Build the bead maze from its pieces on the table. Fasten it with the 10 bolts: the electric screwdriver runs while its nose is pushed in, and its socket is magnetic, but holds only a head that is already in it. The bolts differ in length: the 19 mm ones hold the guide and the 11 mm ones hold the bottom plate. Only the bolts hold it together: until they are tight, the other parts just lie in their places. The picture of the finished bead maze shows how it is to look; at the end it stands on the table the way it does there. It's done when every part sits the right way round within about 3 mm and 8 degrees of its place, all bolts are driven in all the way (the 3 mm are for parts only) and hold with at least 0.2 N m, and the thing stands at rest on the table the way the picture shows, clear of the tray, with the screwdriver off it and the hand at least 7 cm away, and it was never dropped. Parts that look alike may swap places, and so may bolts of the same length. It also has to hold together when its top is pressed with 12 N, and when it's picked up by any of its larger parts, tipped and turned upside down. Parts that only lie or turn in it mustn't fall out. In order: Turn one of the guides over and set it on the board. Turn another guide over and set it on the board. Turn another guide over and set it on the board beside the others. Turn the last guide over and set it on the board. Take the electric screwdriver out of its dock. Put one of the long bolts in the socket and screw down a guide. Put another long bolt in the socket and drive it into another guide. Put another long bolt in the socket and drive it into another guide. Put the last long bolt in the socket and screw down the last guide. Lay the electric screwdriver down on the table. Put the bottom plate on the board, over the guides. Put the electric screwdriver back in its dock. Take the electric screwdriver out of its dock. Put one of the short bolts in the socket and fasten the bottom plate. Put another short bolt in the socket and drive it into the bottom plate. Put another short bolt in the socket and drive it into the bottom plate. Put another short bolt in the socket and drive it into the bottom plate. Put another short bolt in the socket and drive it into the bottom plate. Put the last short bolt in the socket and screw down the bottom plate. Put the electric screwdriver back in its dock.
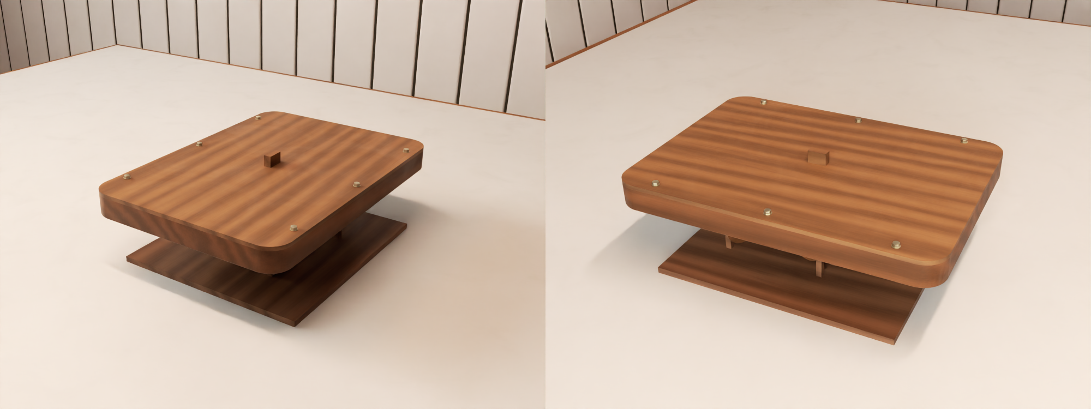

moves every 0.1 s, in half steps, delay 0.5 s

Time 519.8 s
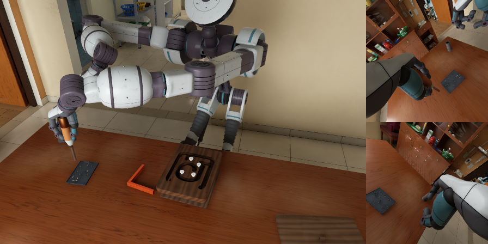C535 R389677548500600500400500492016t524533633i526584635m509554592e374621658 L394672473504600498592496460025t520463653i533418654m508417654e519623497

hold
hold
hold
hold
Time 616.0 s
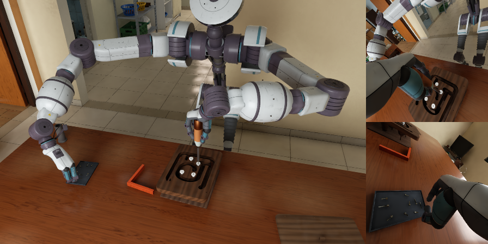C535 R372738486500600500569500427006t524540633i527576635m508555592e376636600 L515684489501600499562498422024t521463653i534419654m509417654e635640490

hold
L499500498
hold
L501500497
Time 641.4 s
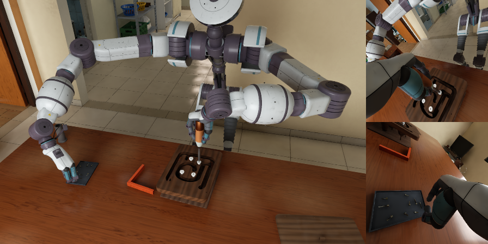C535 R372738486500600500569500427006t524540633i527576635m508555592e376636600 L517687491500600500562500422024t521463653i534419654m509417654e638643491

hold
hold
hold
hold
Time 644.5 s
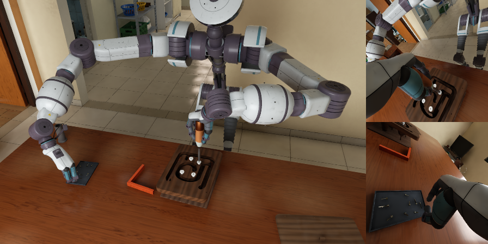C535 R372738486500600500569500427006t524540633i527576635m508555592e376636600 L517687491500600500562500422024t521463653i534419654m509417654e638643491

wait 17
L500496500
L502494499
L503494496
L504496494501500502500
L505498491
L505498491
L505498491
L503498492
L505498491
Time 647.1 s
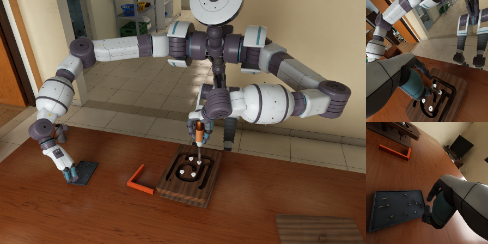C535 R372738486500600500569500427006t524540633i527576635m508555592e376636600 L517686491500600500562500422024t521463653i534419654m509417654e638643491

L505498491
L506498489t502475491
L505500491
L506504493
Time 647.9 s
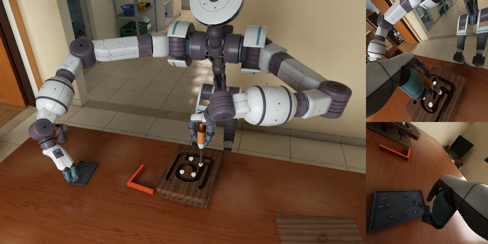C535 R372738486500600500569500427006t524540633i527576635m508555592e376636600 L519686487499600501562501422024t521463653i534419654m509417654e639643491

L502506499
L500506500
L500504500
L501502502
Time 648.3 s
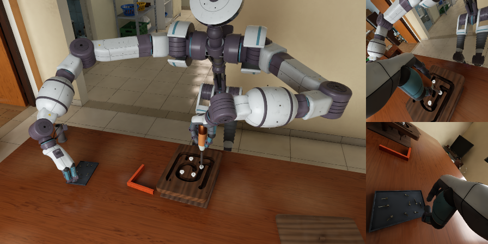C535 R372738486500600500569500427006t524540633i527576635m508555592e376636600 L520688486499600501562501422024t521463653i534419654m509417654e639644491

L503502501
L504502500
L504500498
L504498498
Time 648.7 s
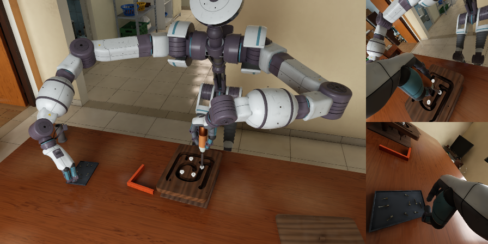C535 R372738486500600500569500427006t524540633i527576635m508555592e376636600 L520690486499600501562501422024t521463653i534419654m509417654e640645491

hold
L502498499
hold
L501498502
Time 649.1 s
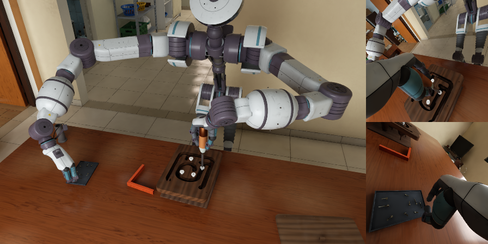C535 R372738486500600500569500427006t524540633i527576635m508555592e376636600 L521691486499600500562501422024t521463653i534419654m509417654e640645492

L497498504
L497498504
hold
hold
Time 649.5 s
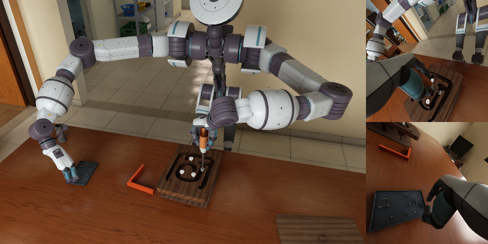C535 R372738486500600500569500427006t524540633i527576635m508555592e376636600 L521691486499600501562501422024t521463653i534419654m509417654e641646492

hold
hold
hold
hold
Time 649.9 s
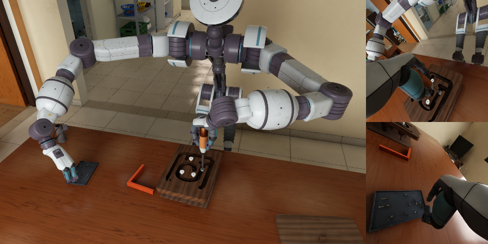C535 R372738486500600500569500427006t524540633i527576635m508555592e376636600 L521691486499600501562501422024t521463653i534419654m509417654e640646492

hold
hold
hold
hold
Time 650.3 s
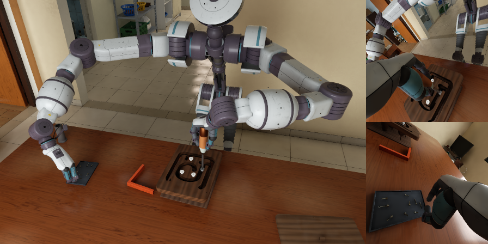C535 R372738486500600500569500427006t524540633i527576635m508555592e376636600 L521691486499600500562501422024t521463653i534419654m509417654e640646492

hold
hold
hold
hold
hold
hold
hold
hold
hold
Lt503475492
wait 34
L501498502
L501500502
L501504502
L501506502
L501506502
L500504500
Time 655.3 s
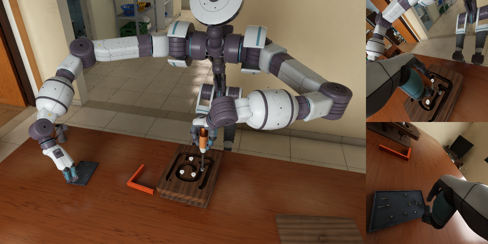C535 R372738486500600500569500427006t524540633i527576635m508555592e376636600 L521691486499600500562501422024t521463653i534419654m509417654e640646492

L500502500
hold
L498502501
hold
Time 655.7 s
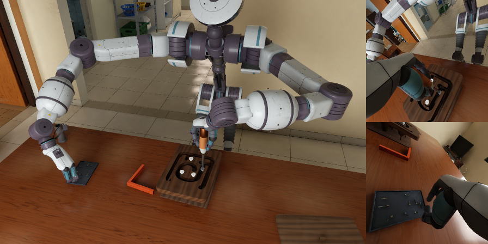C535 R372738486500600500569500427006t524540633i527576635m508555592e376636600 L521692486499600501562501422024t521463653i534419654m509417654e641646492

L498500501
L501500502
L503500501
hold
L504500498
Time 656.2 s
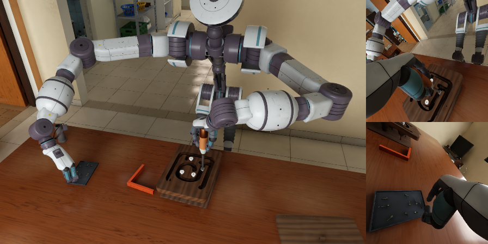C535 R372738486500600500569500427006t524540633i527576635m508555592e376636600 L521692486499600500562501422024t521463653i534419654m509417654e641646492

L501498497
L500500496502500499500
L498500496
L497500499
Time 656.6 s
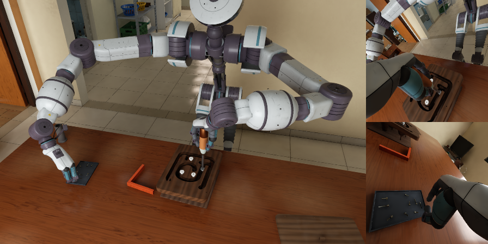C535 R372738486500600500569500427006t524540633i527576635m508555592e376636600 L521692487499600500562501422024t521463653i534419654m509417654e641646492

L496500502
L497498504
hold
L500500504
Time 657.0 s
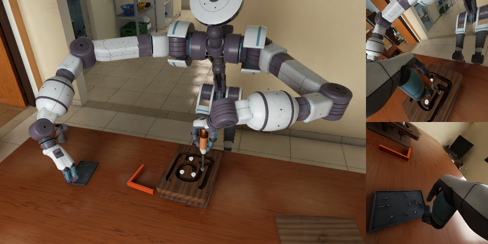C535 R372738486500600500569500427006t524540633i527576635m508555592e376636600 L521692486499600501562501422024t521463653i534419654m509417654e641647492

L502500504
L505500502
hold
L505500497
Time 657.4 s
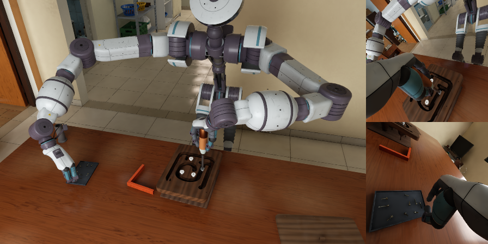C535 R372738486500600500569500427006t524540633i527576635m508555592e376636600 L521692486500600501562501422024t521463653i534419654m509417654e640647492

L502500495
L499500494
L496500495
L495500498
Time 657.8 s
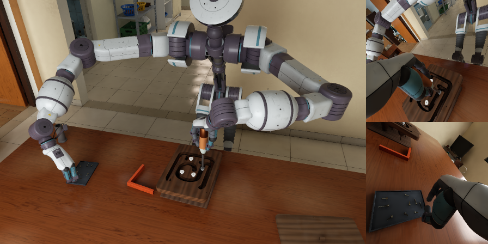C535 R372738486500600500569500427006t524540633i527576635m508555592e376636600 L521692487500600501562501422024t521463653i534419654m509417654e641646492

hold
L499498498
hold
hold
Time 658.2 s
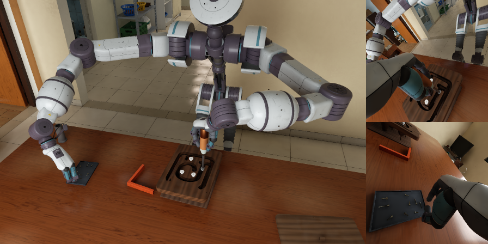C535 R372738486500600500569500427006t524540633i527576635m508555592e376636600 L521692486499600501562502422024t521463653i534419654m509417654e641647492

hold
hold
hold
hold
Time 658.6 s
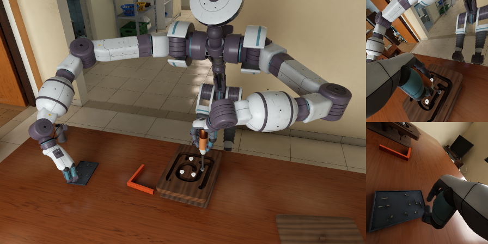C535 R372738486500600500569500427006t524540633i527576635m508555592e376636600 L521692486500600501562501422024t521463653i534419654m509417654e640647492

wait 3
L501500502
L499506503
L497510504499500498500
L497512504
L498510501499500498500
hold
hold
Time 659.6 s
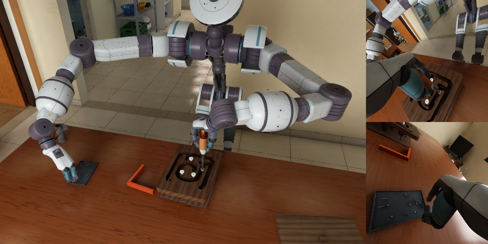C535 R372738486500600500569500427006t524540633i527576635m508555592e376636600 L521693486500600501562501422024t521463653i534419654m509417654e640647492

hold
L500508500
hold
L500510500
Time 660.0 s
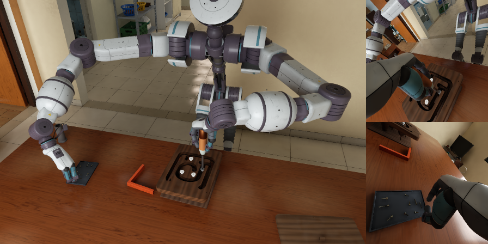C535 R372738486500600500569500427006t524540633i527576635m508555592e376636600 L520693486501600501562500422024t521463653i534419654m509417654e640647492

hold
L500508500500502500500
hold
L500508500
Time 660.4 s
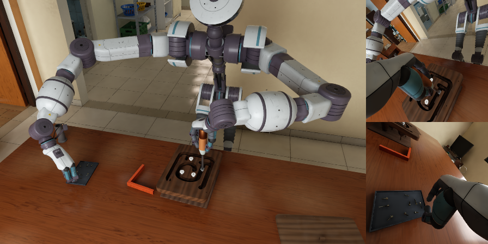C535 R372738486500600500569500427006t524540633i527576635m508555592e376636600 L520694486501600501562500422024t521463653i534419654m509417654e639647491

L500510500
hold
hold
hold
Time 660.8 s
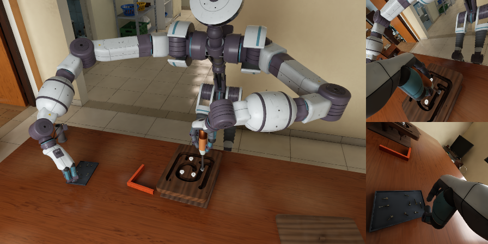C535 R372738486500600500569500427006t524540633i527576635m508555592e376636600 L520694486500600501562500421024t521463653i534419654m509417654e639647491

hold
hold
L500510500
hold
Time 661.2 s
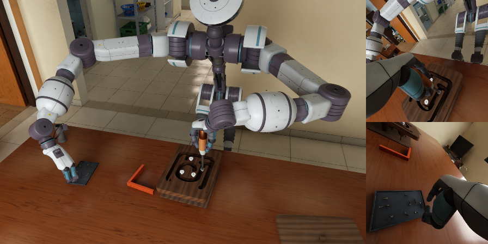C535 R372738486500600500569500427006t524540633i527576635m508555592e376636600 L520694486500600501561500421024t521463653i534419654m509417654e639647491

hold
hold
hold
hold
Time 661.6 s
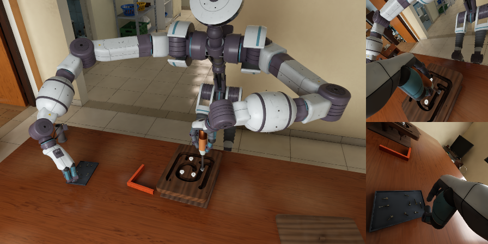C535 R372738486500600500569500427006t524540633i527576635m508555592e376636600 L520694486501600501561500421024t521463653i534419654m509417654e639647491

hold
L500510500500502500500
hold
hold
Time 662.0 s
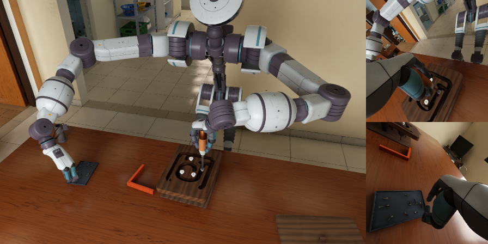C535 R372738486500600500569500427006t524540633i527576635m508555592e376636600 L520694486501600500561500421024t521463653i534419654m509417654e639647491

hold
hold
hold
hold
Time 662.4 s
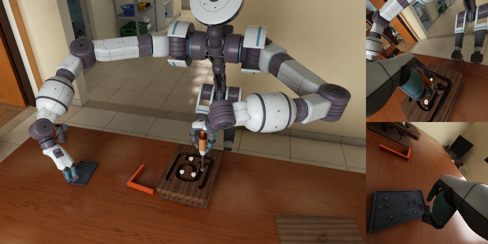C535 R372738486500600500569500427006t524540633i527576635m508555592e376636600 L520695486500600500561500421024t521463653i534419654m509417654e639647491

L499510498
hold
hold
L500508500
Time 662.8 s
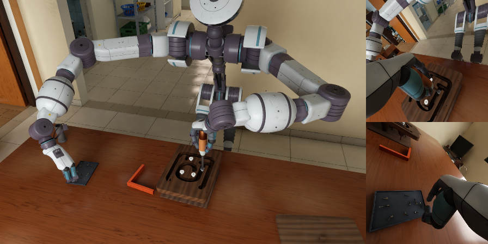C535 R372738486500600500569500427006t524540633i527576635m508555592e376636600 L520695486500600500561500421024t521463653i534419654m509417654e639647491

hold
hold
hold
L500510500
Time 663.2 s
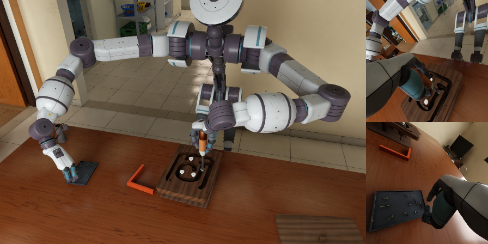C535 R372738487500600500569500427006t524540633i527576635m508555592e376636600 L520695486500600500561500421024t521463653i534419654m509417654e639648491

L500510500500502500500
hold
hold
hold
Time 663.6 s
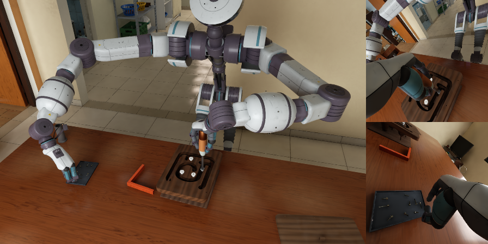C535 R372738486500600500569500427006t524540633i527576635m508555592e376636600 L520695486500600500561500421024t521463653i534419654m509417654e639648491

hold
hold
Lm500511496
L502510499t491474491i498515496m501507497
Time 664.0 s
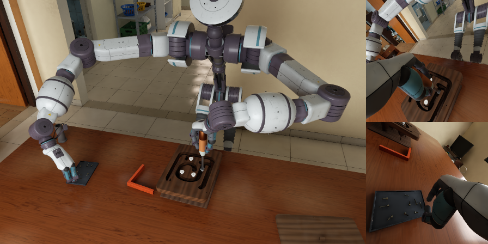C535 R372738486500600500569500427006t524540633i527576635m508555592e376636600 L520695486500600500560500420024t521463653i534419654m509417654e639648491

Lt487475491
Lt490475491
Li498514496m500511496
hold
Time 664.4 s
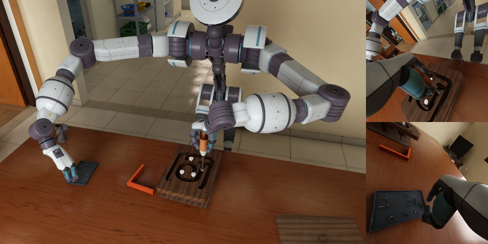C535 R372738486500600500569500427006t524540633i527576635m508555592e376636600 L520695486500600500561500421022t533462653i533417654m508422653e639648491

Li499511497
L498508501500502500500t501474492
hold
hold
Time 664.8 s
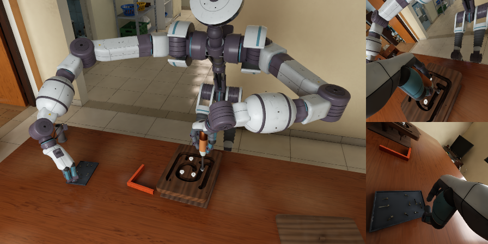C535 R372738487500600500569500427006t524540633i527576635m508555592e376636600 L521695486501600500560500420025t522463653i533419654m509417654e639648491

L499510498t502474491
hold
hold
L499508498
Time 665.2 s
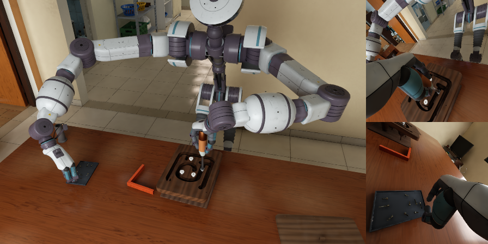C535 R372738487500600500569500427006t524540633i527576635m508555592e376636600 L520695486501600500560500420024t520463653i534420654m509416654e639648491

hold
hold
L500510500
Lt503474492
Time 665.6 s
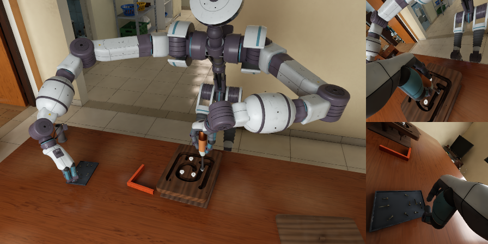C535 R372738487500600500569500427006t524540633i527576635m508555592e376636600 L520695486501600500560500420024t520463653i534420654m509416654e639648491

hold
hold
hold
Lt503474491
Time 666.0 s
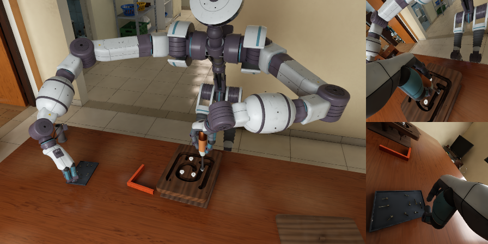C535 R372738486500600500569500427006t524540633i527576635m508555592e376636600 L520695486501600500560500420024t520463653i534420654m509416654e639648491

hold
hold
L499508498
L499502498
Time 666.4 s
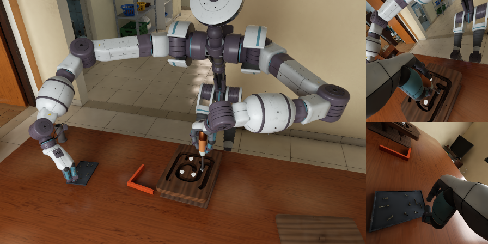C535 R372738487500600500569500427006t524540633i527576635m508555592e376636600 L520695486501600500560500420024t520463653i534420654m509416654e639648491

L499498498
L500498500
Lt504474492
hold
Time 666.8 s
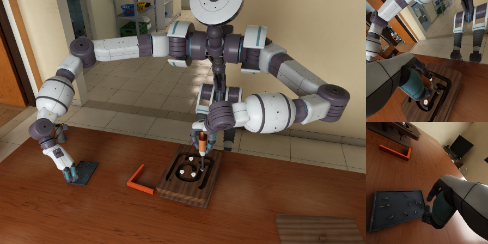C535 R372738487500600500569500427006t524540633i527576635m508555592e376636600 L520695486501600500560500420024t520463653i534420654m509416654e639648491

Lt504474491
hold
Li497511496
hold
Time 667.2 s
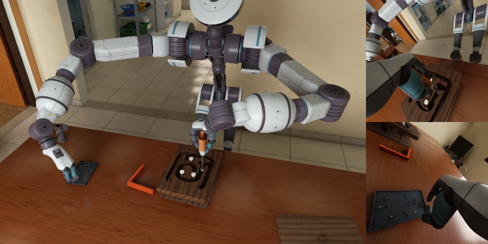C535 R372738486500600500569500427006t524540633i527576635m508555592e376636600 L520694486501600500560500420024t520463653i534420654m509416654e639648491

L500506500t503476493i498510497m500512497
Lt501489497i500505499m500505499
Lt499500500i501500500m500500501
Lt500501500m500499500
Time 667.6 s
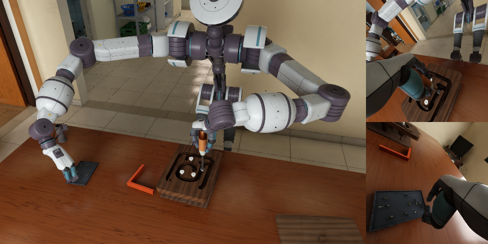C535 R372738486500600500569500427006t524540633i527576635m508555592e376636600 L520694486501600500560500420025t521463653i534420654m509416654e639647491

Li500499500
Lt500500499i500499500m500499499
Lt500501500i500498500m500498500
Lt500502500i500497500m500497500
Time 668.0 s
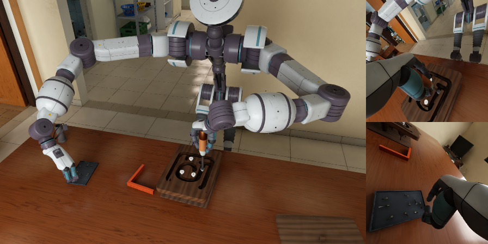C535 R372738486500600500569500427006t524540633i527576635m508555592e376636600 L521695486501600500560500420026t521464653i534419654m509416654e639648491

Lm500498500
L497502499i500499500m500500499
L496500497499500503500m500502500
L496500497497500504500m500503500
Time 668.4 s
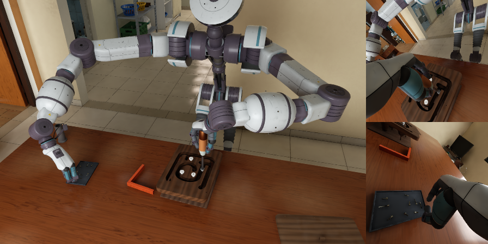C535 R372738486500600500569500427006t524540633i527576635m508555592e376636600 L521695486501600500560500420029t521466653i534418654m509415654e639648491

L499502498497500504500
L500502500497502504500t500499500
hold
hold
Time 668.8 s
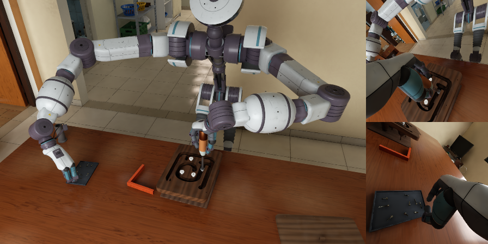C535 R372738486500600500569500427006t524540633i527576635m508555592e376636600 L520695486501600500560500420033t521468653i534416654m509413653e639648491

Lt500501500i500499500m500499501
Li500503500m500503501
Li500504500
Lm500505500
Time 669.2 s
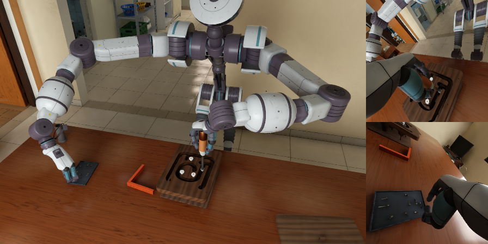C535 R372738486500600500569500427006t524540633i527576635m508555592e376636600 L520695486498600498559500419032t521468653i534416654m509415654e639648492

Li500504500m500505500
Li500504500m500501499
hold
Li499500500m500501499
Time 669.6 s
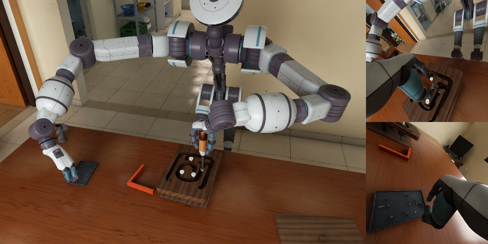C535 R372738486500600500569500427006t524540633i527576635m508555592e376636600 L520695486498600498559500419032t521469653i534417654m509416655e640648492

Lt501487498i499504499m500507499
Lt502477494i498509497m499511496
Lt503471492i498513496m499514495
hold
